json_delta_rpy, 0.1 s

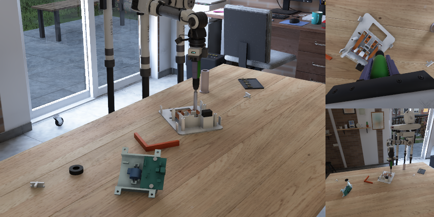R 625 -430 180, 0 0 -100, -35 94 0, 34. Base. Camera 1671 -1984 779, -57 73 -37, 79 62 0

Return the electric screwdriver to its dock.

{"arm": {"position": {"x": 0.1, "y": 0.1, "z": 6.8}, "grip": 0.22}}
